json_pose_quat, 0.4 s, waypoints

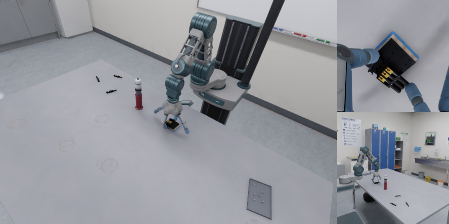R 493 -32 33, 0 0 -100, 100 -3 0, 66, tips 0 -42 157, 114 0 146, 0 44 157, -115 0 146. Base. Camera 1121 371 785, -61 -42 -67, -61 79 7
{"arm": {"position": [0.493, -0.032, 0.033], "rotation": [0.003, -0.717, -0.697, 0.000], "gripper": 0.066, "thumb": [0.000, -0.042, 0.157], "index": [0.114, 0.000, 0.146], "middle": [0.000, 0.044, 0.157], "ring": [-0.115, 0.000, 0.146]}, "base": [0.000, 0.000, 0.000]}

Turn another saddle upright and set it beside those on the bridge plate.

{"arm": {"position": [0.493, -0.032, 0.031], "rotation": [0.002, -0.717, -0.697, 0.000], "gripper": 0.050, "thumb": [0.000, -0.038, 0.156], "index": [0.115, 0.000, 0.146], "middle": [0.000, 0.040, 0.157]}}
